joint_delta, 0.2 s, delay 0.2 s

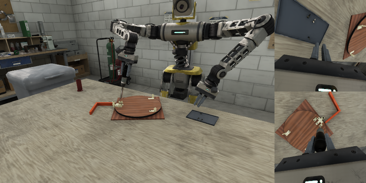R joints 103 40 -110 99 -94 82 -122, 489 -213 220, 14 -18 -97, -1 -98 18, 31. L joints 103 50 -147 110 -85 20 54, 391 202 57, 13 -40 -91, 8 -91 41, 11. Torso joints 438. Base. Camera 1280 328 481, -80 -47 -37, -49 87 -4

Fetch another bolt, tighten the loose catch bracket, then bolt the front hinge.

R506514492499496496485490 L421479639482356741877500 T499 B500500500
